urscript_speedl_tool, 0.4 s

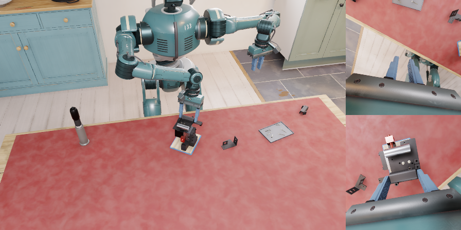R 62 907 972, -11 97 -23, -91 0 42, 68. L 401 756 1166, 0 100 0, -91 0 -42, 24. Base. Camera 1029, -1 68 74, 100 1 0

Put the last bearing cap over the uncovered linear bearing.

speedl(in_tool([-0.001, 0.001, -0.064, 0.00, 0.00, 0.00]), a=5) # right
rq_move(89) # right
speedl(in_tool([0.000, 0.000, 0.000, 0.00, 0.00, 0.00]), a=5) # left
rq_move(199) # left
set_base([0.000, 0.000, 0.000])
